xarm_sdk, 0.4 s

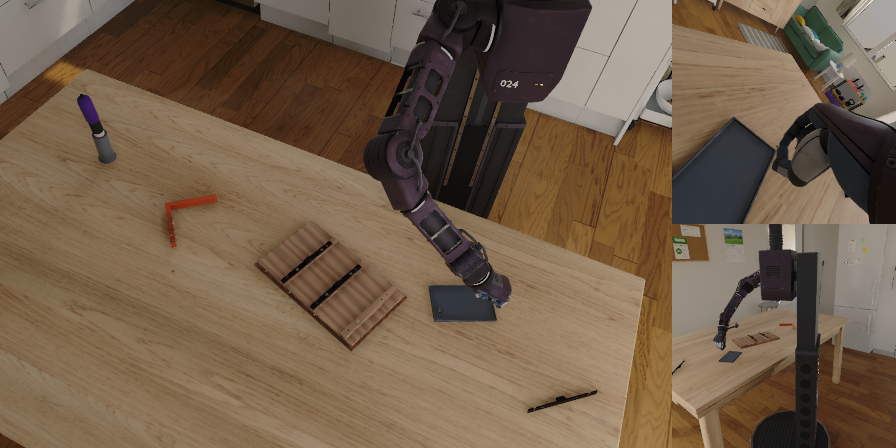R 417 -30 66, 1 0 -100, -2 100 0, 0, tips 15 34 90, 16 45 91, 6 38 53, -8 36 47, -18 35 43. Base. Camera 1107 -448 1208, -62 5 -79, 1 100 6
arm.set_servo_cartesian([416.7, -30.5, 65.8, -179.9, 0.4, -178.6])
arm.set_gripper_position(0)
arm.move_thumb(14.7, 33.8, 89.8)
arm.move_index(16.0, 44.6, 91.0)
arm.move_middle(5.7, 37.5, 52.6)
arm.move_ring(-8.1, 36.1, 47.0)
arm.move_little(-18.3, 34.9, 43.2)
base.move(0.0, 0.0, 0.0)

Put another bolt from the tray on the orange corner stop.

arm.set_servo_cartesian([415.4, -30.4, 71.2, -179.9, 0.2, -178.6])
arm.move_thumb(14.8, 36.9, 88.6)
arm.move_index(16.4, 40.6, 88.7)
arm.move_middle(5.6, 37.6, 53.4)
arm.move_ring(-8.2, 35.9, 47.0)
arm.move_little(-18.1, 34.9, 43.3)
base.move(0.0, -0.1, 0.0)
